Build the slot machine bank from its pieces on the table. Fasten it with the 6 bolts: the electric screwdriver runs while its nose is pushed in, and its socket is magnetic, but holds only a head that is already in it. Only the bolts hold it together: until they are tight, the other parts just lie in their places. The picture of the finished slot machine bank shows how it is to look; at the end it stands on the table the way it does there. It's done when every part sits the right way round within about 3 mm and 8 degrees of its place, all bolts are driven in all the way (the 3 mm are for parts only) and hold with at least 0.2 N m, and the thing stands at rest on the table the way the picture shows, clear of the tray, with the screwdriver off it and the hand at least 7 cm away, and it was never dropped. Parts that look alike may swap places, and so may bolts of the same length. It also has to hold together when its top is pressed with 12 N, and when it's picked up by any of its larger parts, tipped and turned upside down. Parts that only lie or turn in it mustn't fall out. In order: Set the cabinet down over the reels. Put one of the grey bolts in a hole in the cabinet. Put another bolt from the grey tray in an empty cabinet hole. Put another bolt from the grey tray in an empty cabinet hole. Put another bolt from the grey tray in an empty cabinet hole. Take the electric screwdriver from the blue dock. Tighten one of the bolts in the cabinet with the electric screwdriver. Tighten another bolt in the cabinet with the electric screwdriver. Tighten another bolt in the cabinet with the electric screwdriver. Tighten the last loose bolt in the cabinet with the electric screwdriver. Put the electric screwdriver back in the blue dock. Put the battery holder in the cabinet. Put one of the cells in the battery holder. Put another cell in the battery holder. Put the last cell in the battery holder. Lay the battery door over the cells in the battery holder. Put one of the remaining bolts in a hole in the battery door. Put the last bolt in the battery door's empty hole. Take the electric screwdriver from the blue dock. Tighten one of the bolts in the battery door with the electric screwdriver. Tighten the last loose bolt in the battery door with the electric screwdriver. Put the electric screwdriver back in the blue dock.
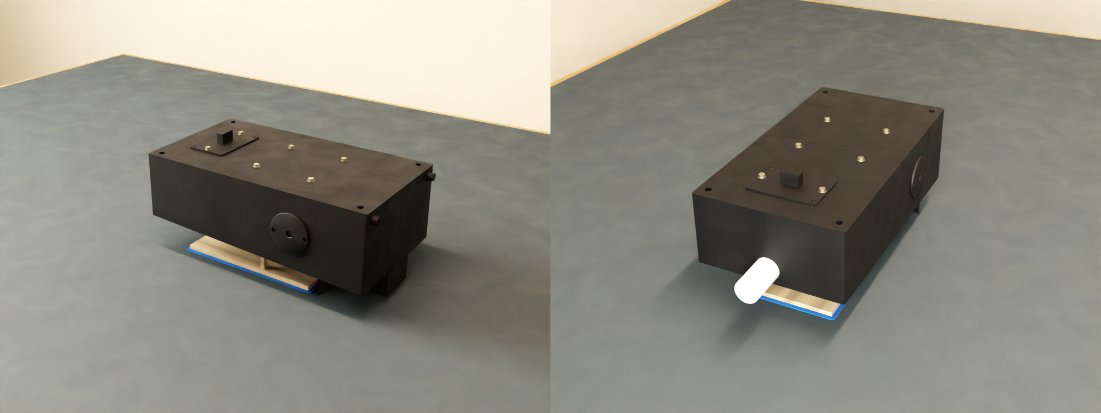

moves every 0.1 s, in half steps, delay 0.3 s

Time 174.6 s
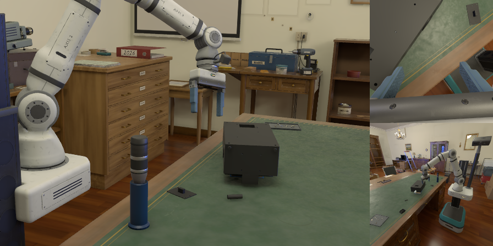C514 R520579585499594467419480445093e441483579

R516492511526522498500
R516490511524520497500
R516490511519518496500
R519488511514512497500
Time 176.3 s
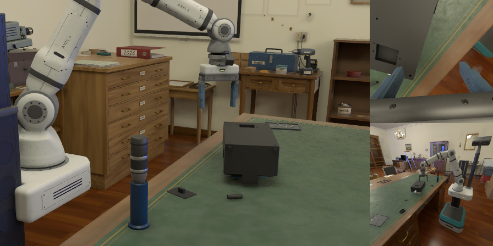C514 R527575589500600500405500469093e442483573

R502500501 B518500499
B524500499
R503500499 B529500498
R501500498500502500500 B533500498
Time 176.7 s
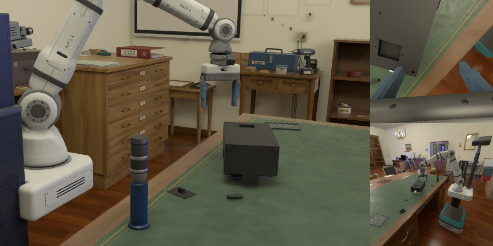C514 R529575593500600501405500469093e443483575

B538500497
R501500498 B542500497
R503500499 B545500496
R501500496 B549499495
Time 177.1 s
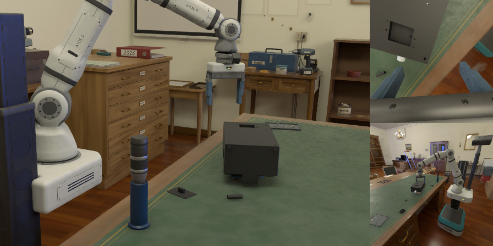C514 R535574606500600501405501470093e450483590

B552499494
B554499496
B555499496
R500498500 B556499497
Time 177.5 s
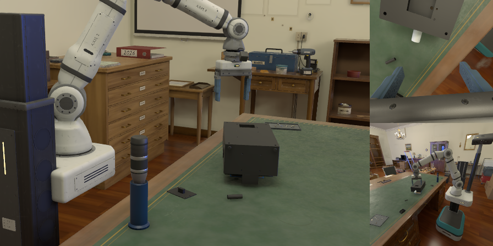C514 R543574621500600501404501470093e456483603

B557499498
R501500503 B558499498
B557499498
R499500502 B556499499
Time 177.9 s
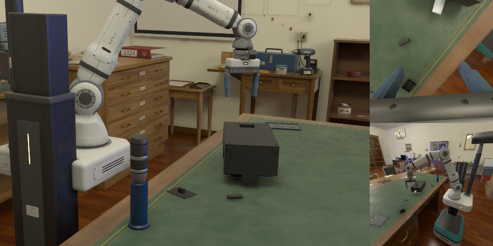C514 R554574641500600501404501471093e466483624

R499500502 B555499500
B553499501
R501500503500498500500 B550499501
B547499501
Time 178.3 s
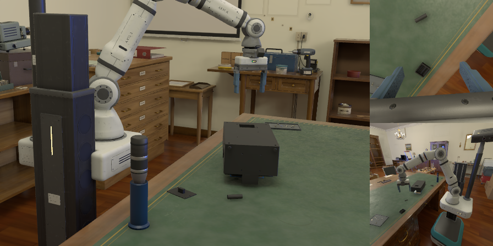C514 R564574662500600501404500472093e477483645

B543499501
B540499501
R498498499 B536499502
B531498502
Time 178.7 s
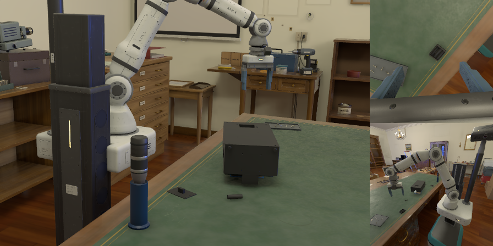C514 R575575683500600500404500472093e489483669

B526499501
B522498503
R499500502 B517498503
B511498503
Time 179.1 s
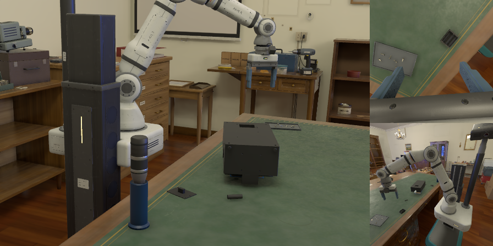C514 R581574695500600500404500472093e495483681

hold
hold
hold
hold
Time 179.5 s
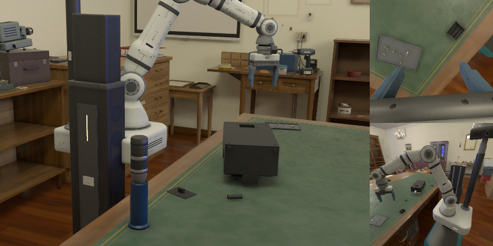C514 R583575700500600500404500472093e497483686

hold
hold
hold
hold
hold
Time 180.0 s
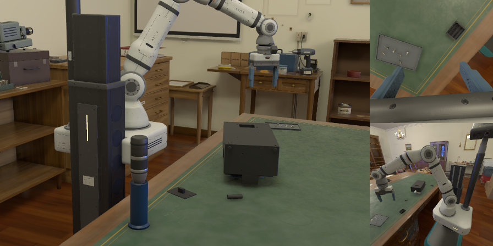C514 R583575699500600501404500472093e497483685

hold
hold
B500500500
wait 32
R509508504
R524522511
R541538521500490500500
R554548527500478500500
R558554528500470500500
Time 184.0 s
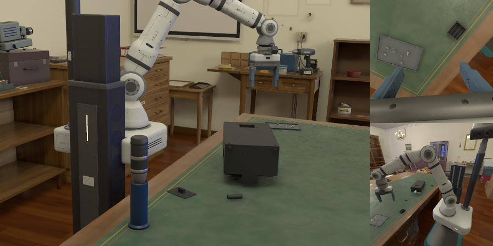C514 R584576700500600501404501472093e498484686

R557556530500464500500
R558556528500462500500
R562554526501462498500
R559556524501470498500
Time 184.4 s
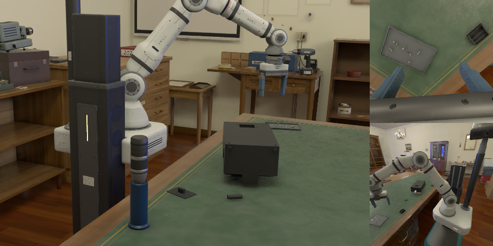C514 R596586705500600500410500457093e510491689

R551554521500480500500
R539546517500488500500
R526534511
R513516506
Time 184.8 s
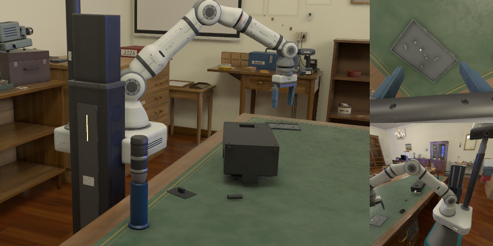C514 R609598710500600501423500436093e523503693

R503506502
hold
hold
hold
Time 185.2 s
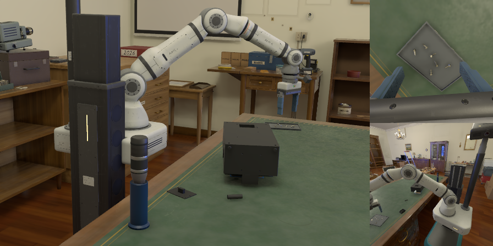C514 R614604712500600501426500433093e529511695

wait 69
R503502499500498500495
R507506497499492497500
R509510497498486496481
R511512495498478496500
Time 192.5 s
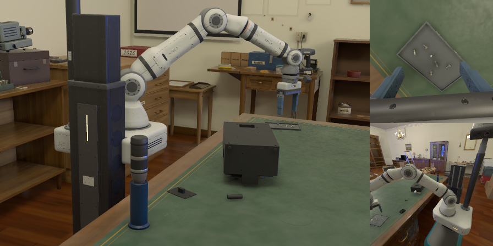C514 R614604712500600501426500433093e529511694

R511514495496472495478
R513516492496468495500
R515514493496466495477
R515514493497466493500
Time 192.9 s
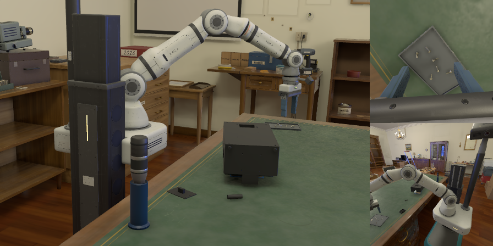C514 R616606711502600499435501424070e530512695

R511512495497470493483
R508512496496474495500
R509512497498478496493
R511510495499484497500
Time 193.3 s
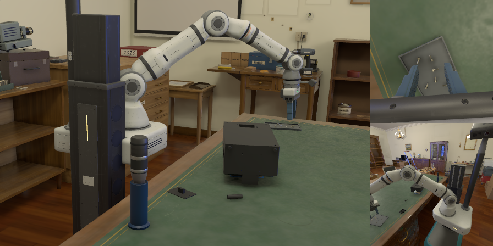C514 R619610710507600498456501410038e531513694

R508508496499492497500
R504504498
hold
hold
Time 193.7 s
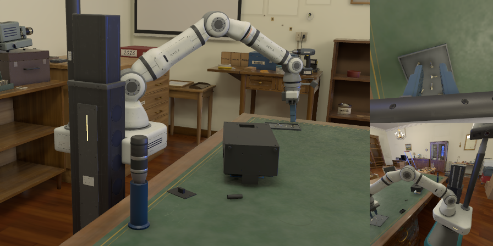C514 R621612709510599498469501405027e532514694

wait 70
R497502501500500500496
R493506503
R491510503500500500490
R489512505
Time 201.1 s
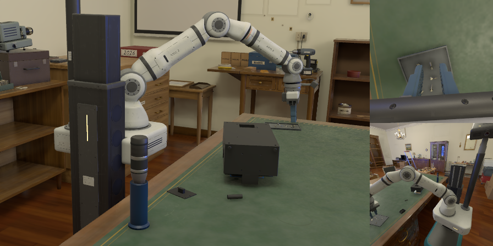C514 R621612709510599497469501405027e532515694

R489514505
R491516503
R492516502
R494514501
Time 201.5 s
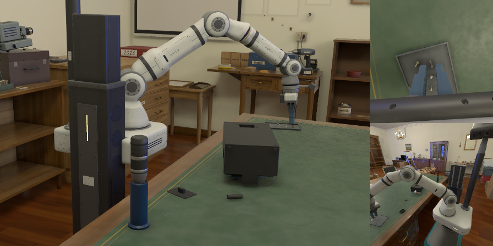C514 R619615710510599497469501405015e532514695

R496510502499498502503
R499508502
R500504500500500500500
R501502498500500500495
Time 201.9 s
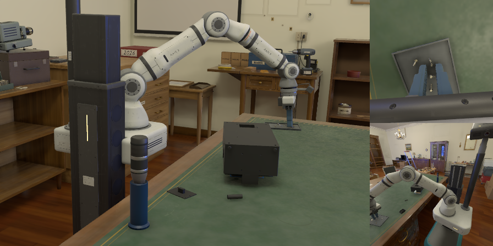C514 R617618710510599497469500405015e532515695

hold
R500502500
hold
R498500499500500500488
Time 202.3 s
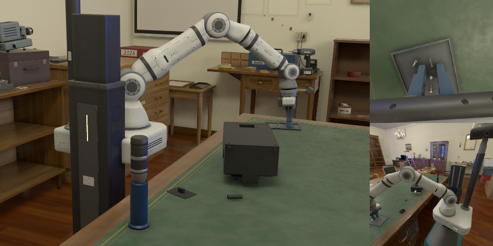C514 R617619710510599497470500405015e532515695

hold
R500500500
hold
hold
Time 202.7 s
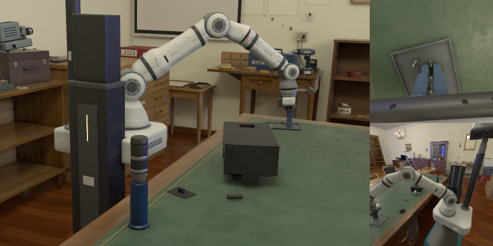C514 R617619710510599497470500405006e532515695

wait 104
R500492500
R498472499
R495450489
R488434468501500503500
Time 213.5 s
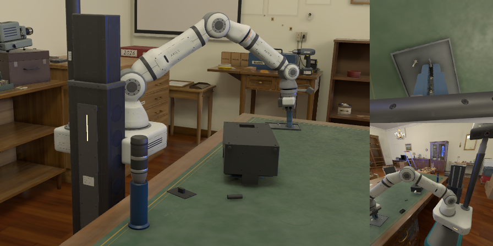C514 R617619710510599497470500405006e532515695

R478430444499498509500
R469438425500494514500
R462452413498490520500
R456464405497488529500
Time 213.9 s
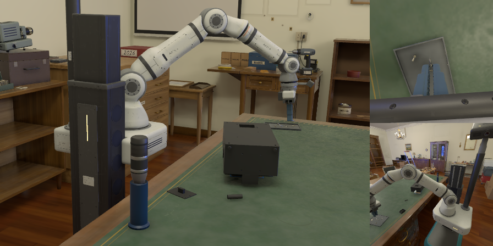C514 R616610708509600497470500405006e529510693

R454468401496486534500
R455468396495486535500
R454468393495486535500
R456472395495484535500
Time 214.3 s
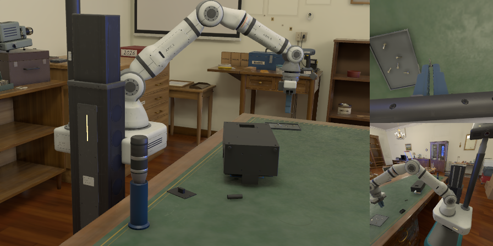C514 R608599690495600497476496403006e525504685

R455478396495484535500
R456480395494484537500
R457480393494484537500
R457480393494484537500
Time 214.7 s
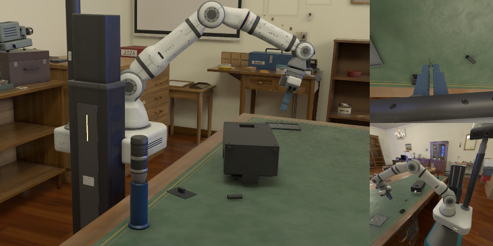C514 R598592668471595493489490401006e527506676

R457478393495484535500
R459478394495484535500
R460480395495484535500
R462482393494484537500
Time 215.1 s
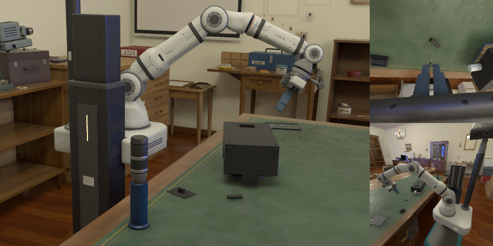C514 R587587644446583485506486401006e530511665

R461482391494484537500
R458480391495484535500
R457480393495484535500
R458484396496486534500
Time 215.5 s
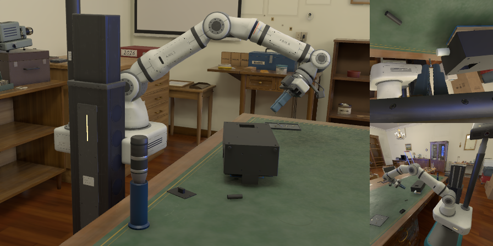C514 R578583624431569478518487403006e532516658

R462490396497486529500
R462492396496488524500
R465496403496492517500
R467504414498494511500
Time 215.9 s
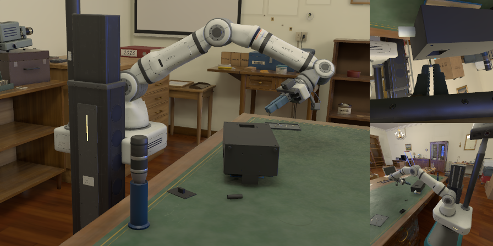C514 R568579599418547468532493406006e533522647

R476512433
R483518457
R493518478
R497510493
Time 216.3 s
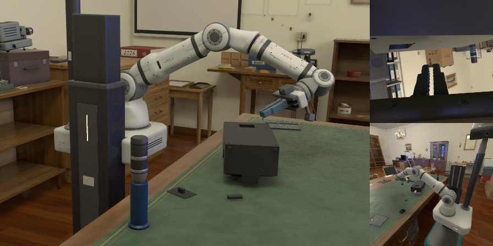C514 R560579582415538464538496407006e531524640

hold
hold
hold
hold
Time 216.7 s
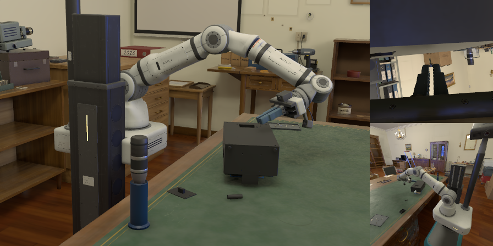C514 R558582576415537463538495408006e530525637

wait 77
R500502500
R497506501502500501500
R496510502505498503500
R496512502506498502500
R496512502506498502500
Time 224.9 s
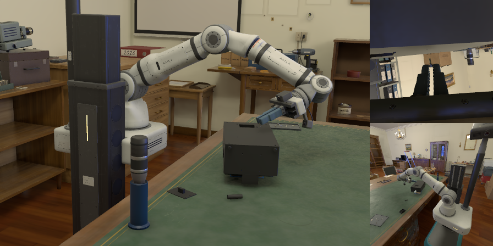C514 R558582576415537463538496408006e530525637

R496508502
R496506499
R498504499
R499504497
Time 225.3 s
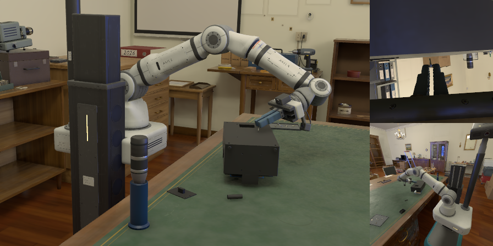C514 R557585576415538463540500408006e531526637

hold
R500502500
R498500499
R499500497
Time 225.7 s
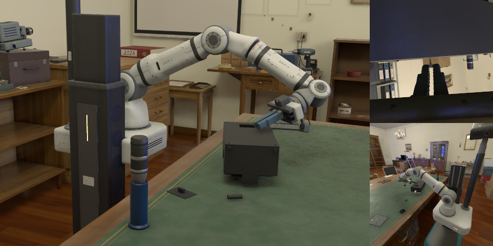C514 R557586576415538463540500408006e531526637

R498500499
R497500501
R498500503
hold
R501502503
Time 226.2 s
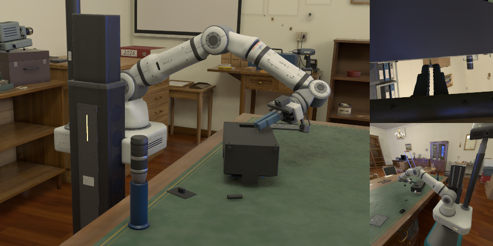C514 R556586576415538463540500408006e530526637

R503502502
R504502501
R504502498
R501502496
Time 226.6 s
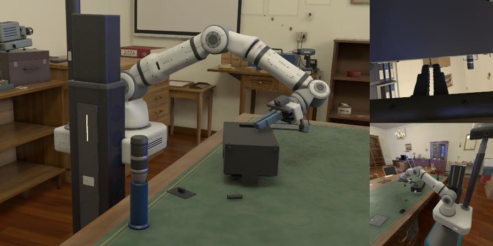C514 R556586576415537463540500408006e530525637

R498502496
R497502498
R497502501
R501502503
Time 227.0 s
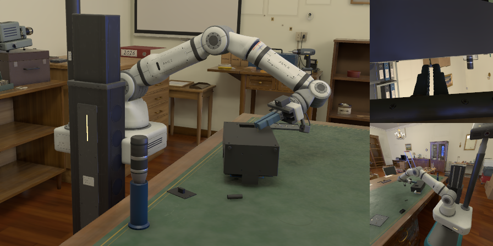C514 R557586576415537463540500408006e531526637

hold
R503502502
R503502499
R501504498
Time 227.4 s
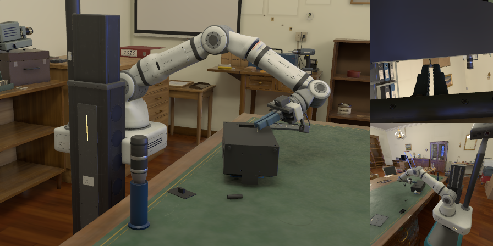C514 R556586576415537463540500408006e531526637

R498504496
hold
R498504499
R500502500
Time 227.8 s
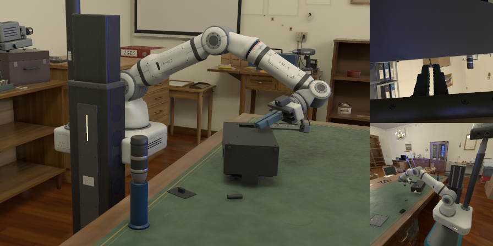C514 R557586576415537463540500408006e531526637

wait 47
R497502501
R497500501
R497496501
R497492501
R499490502
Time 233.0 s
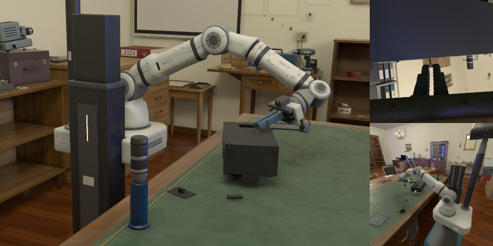C514 R556586576415537463540500408006e531526637

R500492500
hold
hold
hold
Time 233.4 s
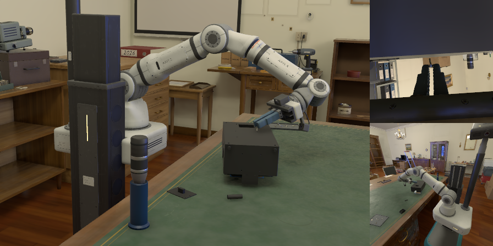C514 R556584576415538463540500408006e530525637

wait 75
R502502501
R505506503500498500500
R503506502
R500504500
R499504497
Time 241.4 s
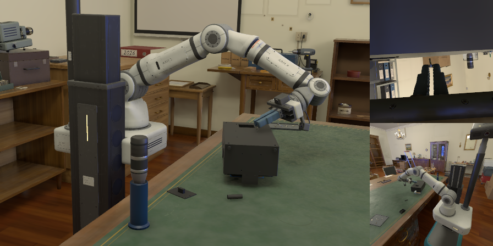C514 R556584576415538463540500408006e530525637

hold
hold
hold
R498500499
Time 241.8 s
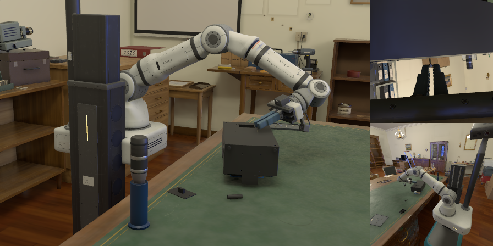C514 R557586576415538462540500409006e530525637

R499500497
R498500496
R497502501
hold
R499500504
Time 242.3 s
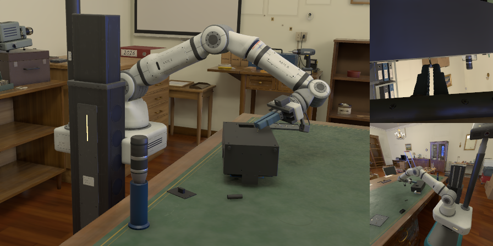C514 R557586575415538462541500409006e530525637

R502500504
R504500501
R504500498
R501500496
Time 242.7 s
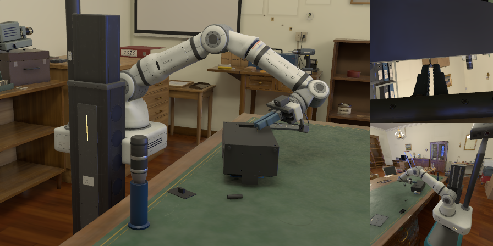C514 R556586576415537462541500409006e530525637

hold
R497500498
R496500502
hold
